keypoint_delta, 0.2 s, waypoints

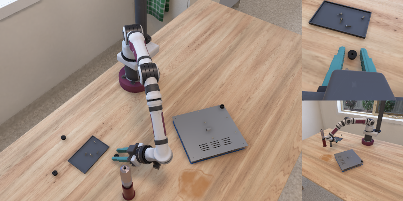R -126 959 501, -73 61 31, 39 0 92, 29. Camera 986, 1 77 63, 100 -1 0

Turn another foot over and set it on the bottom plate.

R500508500500500500500500500
